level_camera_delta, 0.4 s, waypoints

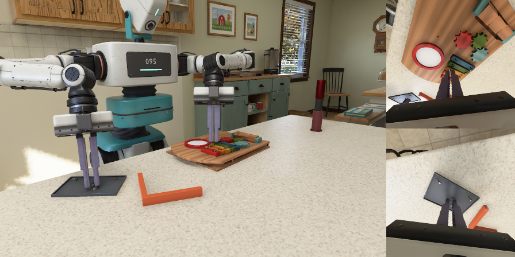R -248 265 542, 14 94 -32, 92 0 39, 10. L 61 223 744, -4 90 -44, 100 0 -8, 6. Base. Camera 283, 0 25 97, 100 2 0

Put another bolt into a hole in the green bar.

R500501500500500500501 L500502500500500500504 B500500500
